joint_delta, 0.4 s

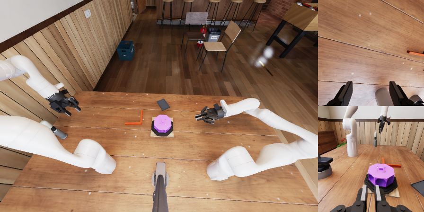R joints -76 97 -89 117 26 61 79, 339 -237 179, -16 95 -25, 99 17 1, 12. L joints -86 34 -58 97 15 80 7, 311 557 229, -10 -31 -95, 32 -91 26, 61. Camera -85 4 819, 62 3 -79, 5 -100 0

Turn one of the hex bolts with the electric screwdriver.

R500499500500500500499500 L434437564483518467410500
